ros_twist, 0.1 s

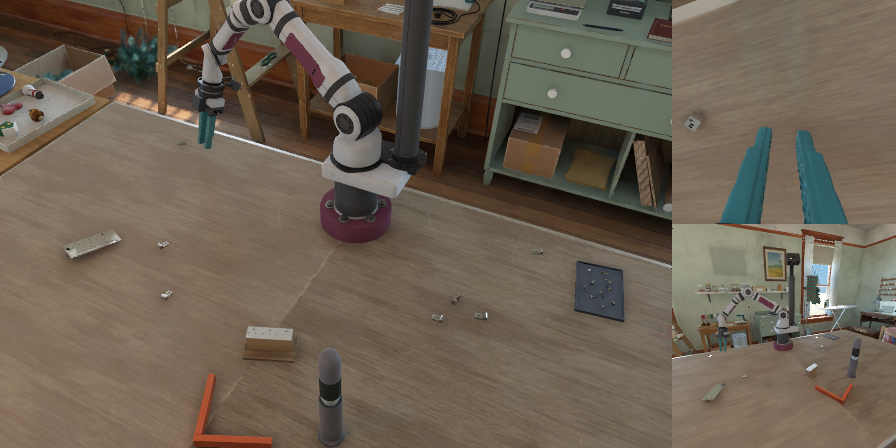R -57 -479 807, 24 -13 -96, 36 93 -4, 21. Camera 989 458 1718, -66 -34 -67, -45 89 -1

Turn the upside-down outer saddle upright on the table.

twist: {linear: {x: -0.028, y: -0.185, z: 0.047}, angular: {x: 0.00, y: -0.15, z: -0.26}}
gripper: {position: 0.060}
